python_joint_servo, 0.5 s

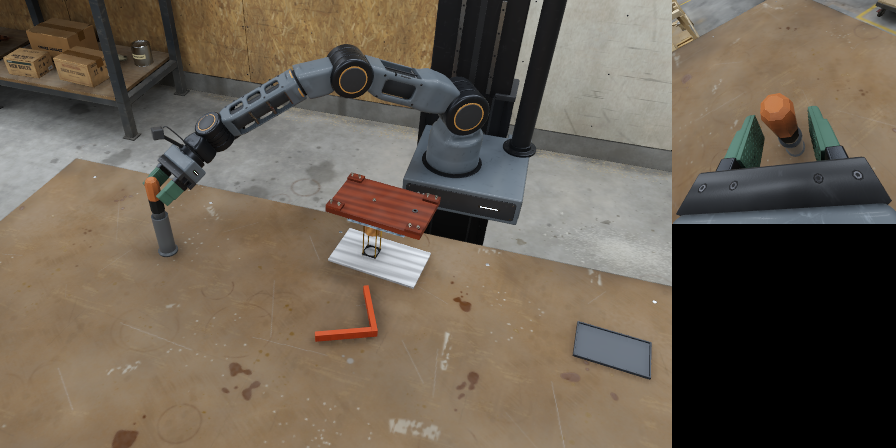R joints 59 60 56 80 26 -94, 517 -601 178, 76 -44 -47, -50 -87 0, 54. Torso joints 460. Base. Camera 1387 123 979, -72 -24 -65, -32 95 0
arm.servo_j([1.027, 1.055, 0.986, 1.395, 0.448, -1.634])
arm.gripper.move(0.054)
torso.move(0.460)
base.move(0.000, 0.000, 0.000)

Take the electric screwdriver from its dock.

arm.servo_j([1.012, 1.149, 0.838, 1.287, 0.447, -1.507])
